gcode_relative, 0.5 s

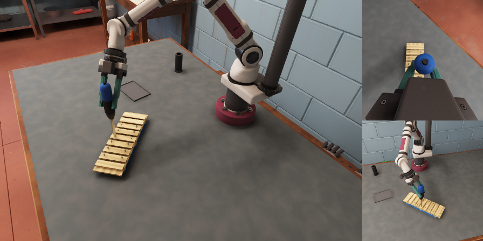R 514 -83 186, 41 40 -82, 69 -73 0, 34. Camera 667 580 685, -42 -63 -66, -85 53 4

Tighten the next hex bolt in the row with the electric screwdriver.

G91 G1 X20.3 Y21.0 Z7.7 A0.3 B-0.2 C-3.2 S0.0
